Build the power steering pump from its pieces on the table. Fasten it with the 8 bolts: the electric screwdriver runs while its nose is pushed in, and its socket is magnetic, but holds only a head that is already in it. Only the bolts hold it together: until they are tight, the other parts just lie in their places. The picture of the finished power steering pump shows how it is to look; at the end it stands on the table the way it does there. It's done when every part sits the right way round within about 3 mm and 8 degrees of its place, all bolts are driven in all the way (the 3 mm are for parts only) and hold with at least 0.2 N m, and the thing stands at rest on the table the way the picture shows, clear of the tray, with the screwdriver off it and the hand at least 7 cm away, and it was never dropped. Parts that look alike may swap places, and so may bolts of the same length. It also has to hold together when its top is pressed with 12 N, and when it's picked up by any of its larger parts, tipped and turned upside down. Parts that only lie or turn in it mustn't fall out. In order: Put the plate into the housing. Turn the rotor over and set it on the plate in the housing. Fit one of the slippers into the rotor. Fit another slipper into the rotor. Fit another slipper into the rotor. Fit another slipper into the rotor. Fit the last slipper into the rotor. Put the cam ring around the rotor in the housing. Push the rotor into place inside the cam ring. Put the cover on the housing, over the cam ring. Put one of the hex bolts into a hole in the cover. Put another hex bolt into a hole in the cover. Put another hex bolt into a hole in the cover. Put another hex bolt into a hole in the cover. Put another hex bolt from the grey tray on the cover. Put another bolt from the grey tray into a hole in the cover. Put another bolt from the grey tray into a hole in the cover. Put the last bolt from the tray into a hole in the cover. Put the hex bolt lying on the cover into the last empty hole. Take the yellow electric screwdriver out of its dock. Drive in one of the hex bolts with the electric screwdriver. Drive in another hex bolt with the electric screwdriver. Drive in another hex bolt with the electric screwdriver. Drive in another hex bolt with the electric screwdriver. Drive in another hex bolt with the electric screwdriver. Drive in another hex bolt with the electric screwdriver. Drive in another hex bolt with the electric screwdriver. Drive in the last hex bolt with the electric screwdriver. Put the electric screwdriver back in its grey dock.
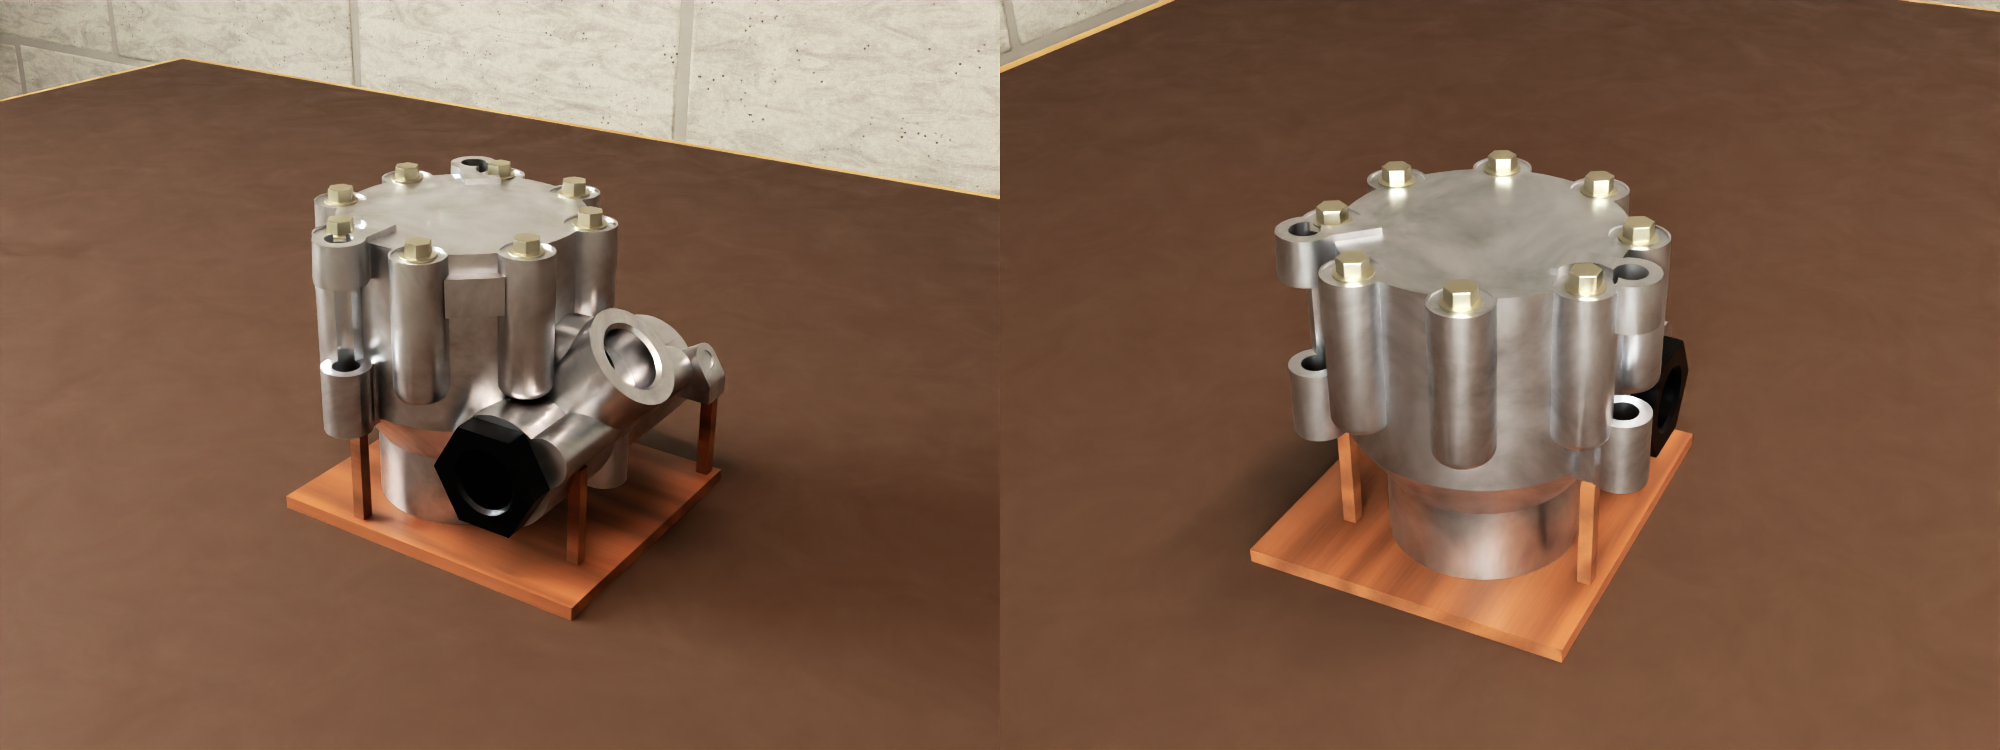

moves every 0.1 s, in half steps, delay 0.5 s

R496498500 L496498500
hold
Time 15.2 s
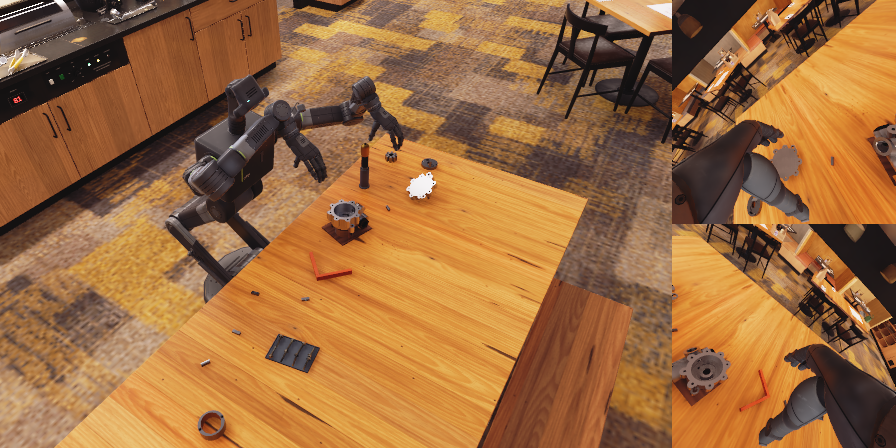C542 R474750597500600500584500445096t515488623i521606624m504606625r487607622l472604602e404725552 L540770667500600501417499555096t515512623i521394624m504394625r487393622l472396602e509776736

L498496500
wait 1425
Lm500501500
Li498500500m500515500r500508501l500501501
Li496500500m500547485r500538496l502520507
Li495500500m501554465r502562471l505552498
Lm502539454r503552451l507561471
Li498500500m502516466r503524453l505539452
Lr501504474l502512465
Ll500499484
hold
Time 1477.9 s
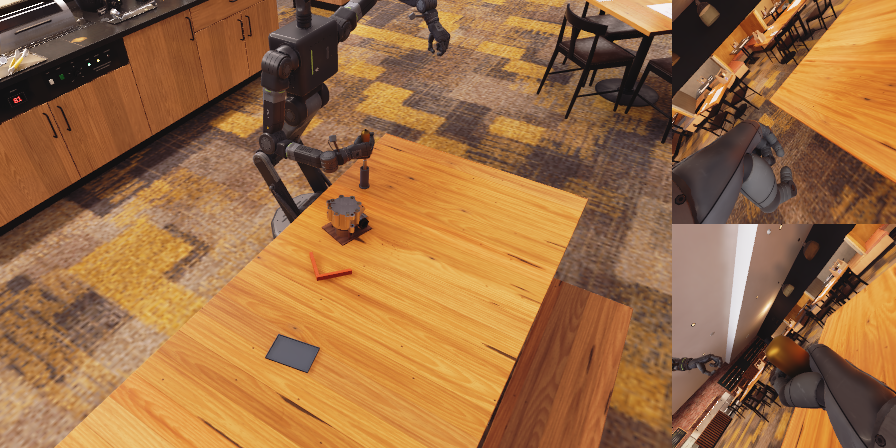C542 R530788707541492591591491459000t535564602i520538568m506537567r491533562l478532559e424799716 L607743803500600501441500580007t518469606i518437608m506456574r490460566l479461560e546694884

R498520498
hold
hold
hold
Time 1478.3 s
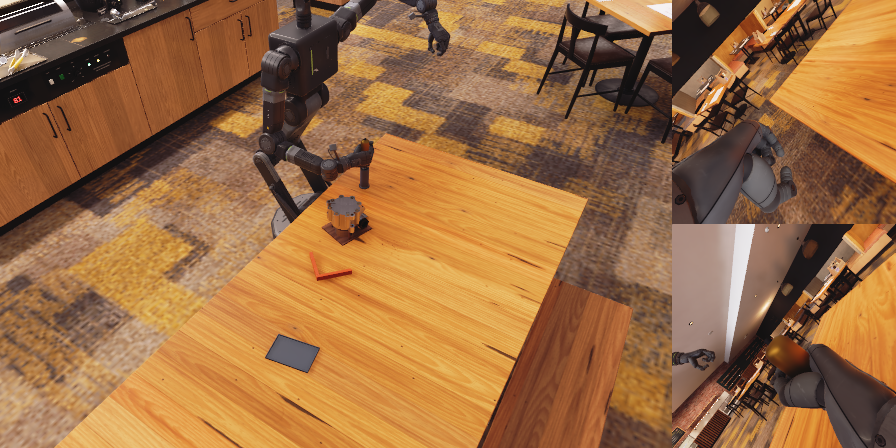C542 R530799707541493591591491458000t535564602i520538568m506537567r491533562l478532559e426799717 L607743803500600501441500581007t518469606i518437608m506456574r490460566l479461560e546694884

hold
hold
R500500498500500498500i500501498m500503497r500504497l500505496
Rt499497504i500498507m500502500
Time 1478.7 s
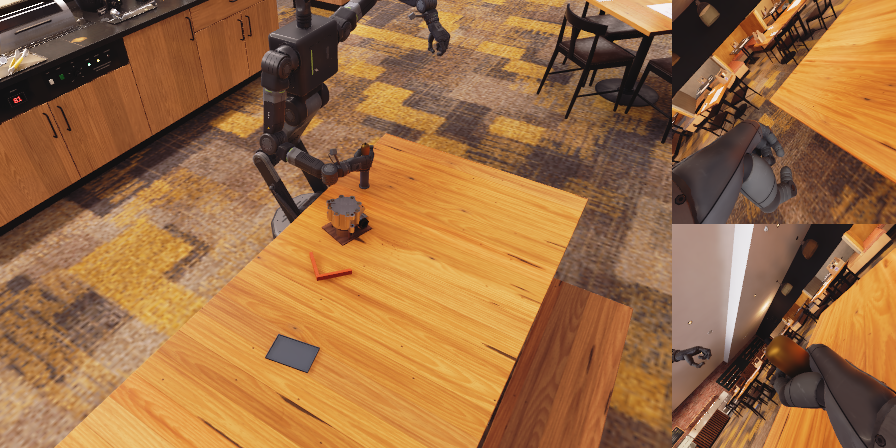C542 R530802707541493591591492459000t535564602i520538568m506537567r491533562l478532559e426799716 L607743803500600501441500580007t518469606i518437608m506456574r490460566l479461560e546694884

Rt499481516i500503533m500502516r499501508l500502500
Rt492455524i502530554m499526546r498511538l500502519
Rt487441517i503563547m499555553r495547557l497523543
Rt486453506i501558521m499563535r494568545l493560541
Rt488470497i499535499m499542509r497553517l494566519
Rt492483496i499514496m500519499r502524500l498541499
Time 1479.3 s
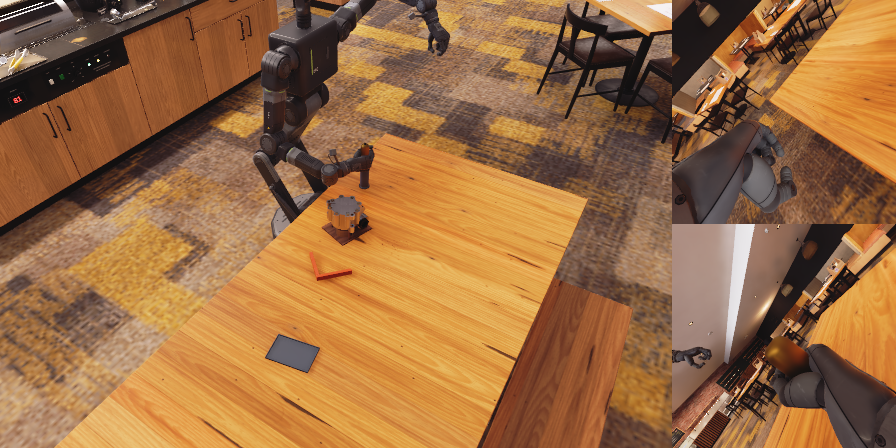C542 R530802707541493591590491458000t535557609i519535580m506537573r491533566l478533562e426799717 L607743803500600501441500581007t518469606i518437608m506456574r490460566l479461560e546694884

Rm500507499r502513498l502516494
Rl501507496
hold
R500498500
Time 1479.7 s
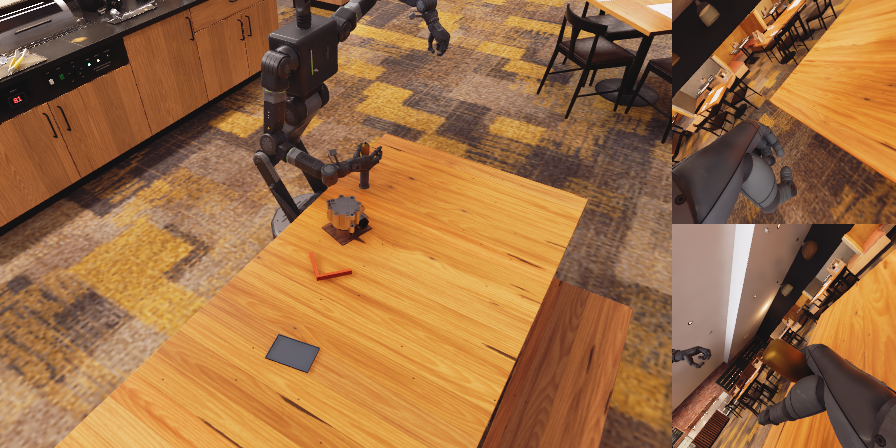C542 R530802707541493591590491458087t519497626i522599626m504599626r485594624l471587609e426799716 L607743803500600501441500580007t518469606i518437608m506456574r490460566l479461560e546694884

R495500482
R488500457
R479504435
R469506425e496488454
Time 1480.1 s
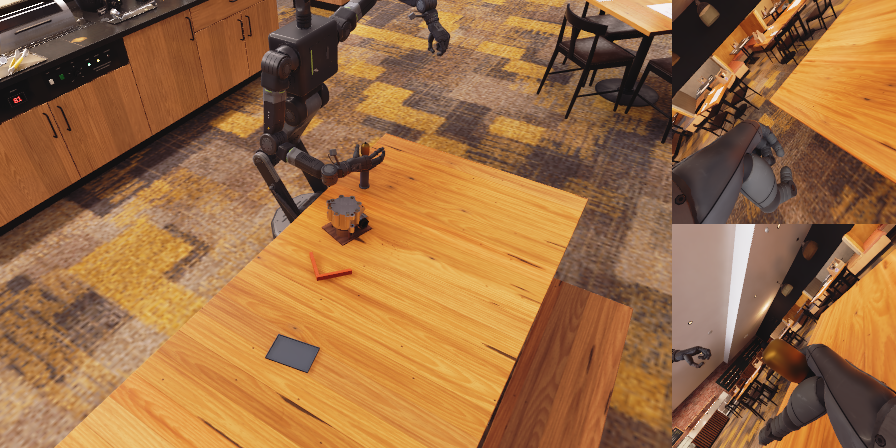C542 R530802707541493591590491458096t515488623i521603625m504606625r487607622l472602603e426799716 L607743803500600501441500580007t518469606i518437608m506456574r490460566l479461560e546694884

R464508420
R462506422
R469486436
R476458455
R485432475
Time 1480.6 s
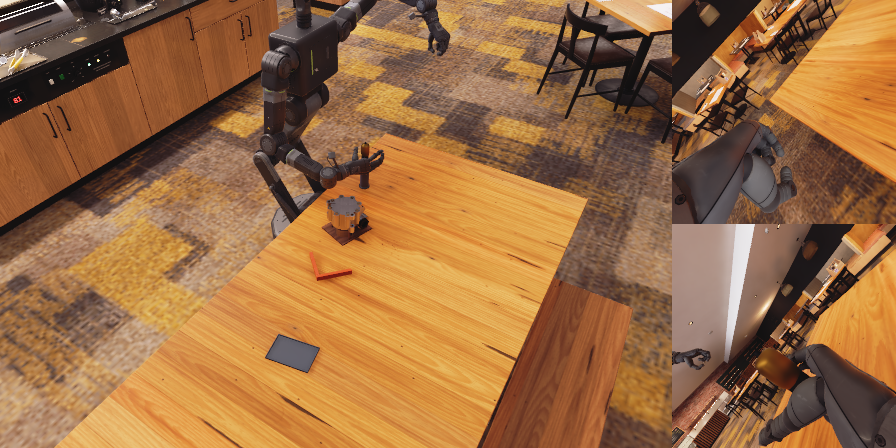C542 R528803698541493591590491458096t515488623i521603625m504606625r487607622l472603603e426798710 L607743804500600501441500580007t518469606i518437608m506456574r490460566l479461560e546694884

R492420492
R498414500
R500414500500500500500
R500418498
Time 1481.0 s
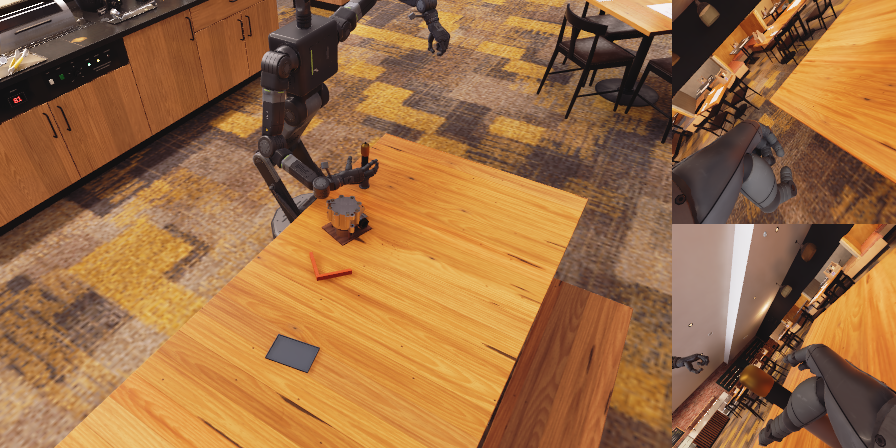C542 R521802685541493591590491458096t515488623i521603625m504606625r487607622l472603603e425795703 L607743803500600501441500580007t518469606i518437608m506456574r490460566l479461560e546694884

R500422498
R500432496
R502446496
R502466496
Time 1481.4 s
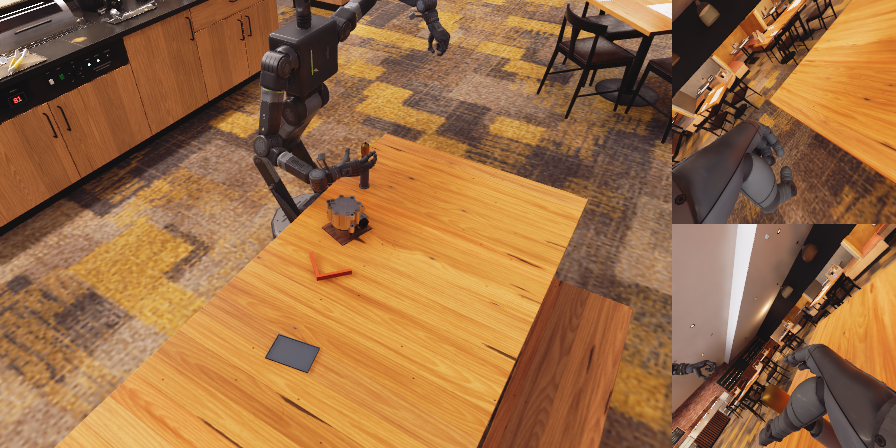C542 R520786683541493591591491459096t515488623i521603625m504606625r487607622l472603603e420793700 L607743803500600501441500580007t518469606i518437608m506456574r490460566l479461560e546694884

hold
hold
hold
hold
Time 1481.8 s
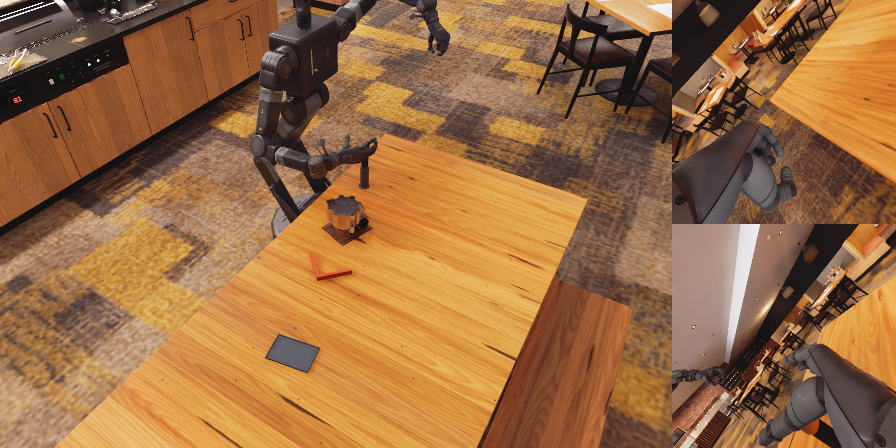C542 R520772683541493591591491459096t515488623i521603625m504606625r487607622l472603603e419792697 L607743803500600501441500580007t518469606i518437608m506456574r490460566l479461560e546694884

hold
hold
hold
hold
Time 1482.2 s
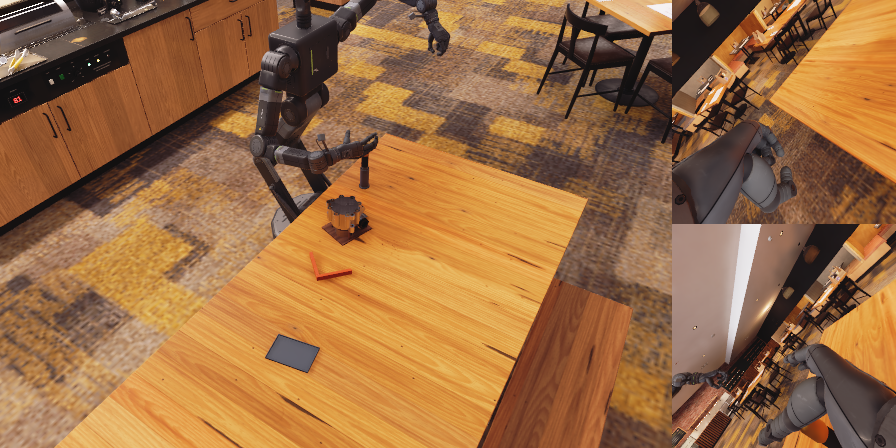C542 R520769683541493591591491459096t515488623i521603625m504606625r487607622l472603603e419791696 L607743803500600501441500580007t518469606i518437608m506456574r490460566l479461560e546694884

hold
hold
hold
hold
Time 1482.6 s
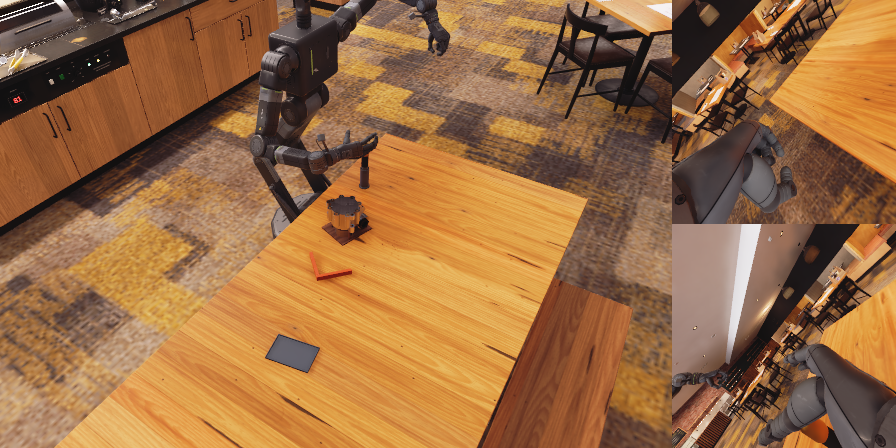C542 R520769683541493591591491459096t515488623i521603625m504606625r487607622l472603603e419791696 L607743803500600501441500580007t518469606i518437608m506456574r490460566l479461560e546694884

hold
hold
hold
hold
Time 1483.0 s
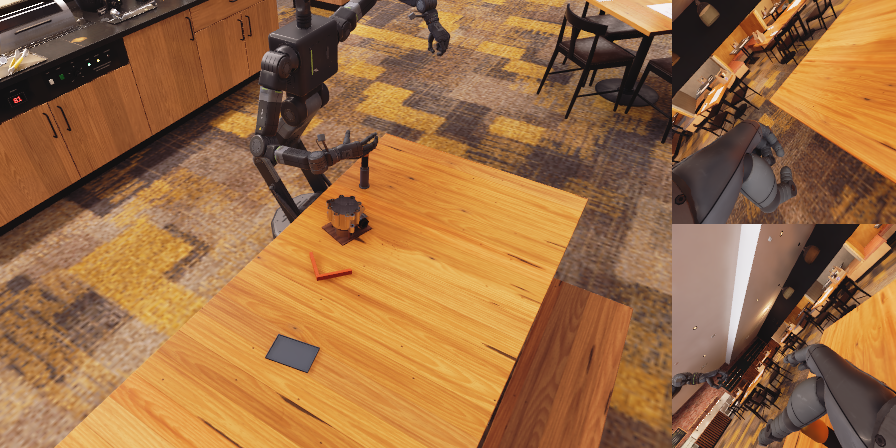C542 R520769683541493591591491459096t515488623i521603625m504606625r487607622l472603603e419791696 L607743803500600501441500580007t518469606i518437608m506456574r490460566l479461560e546694884

done
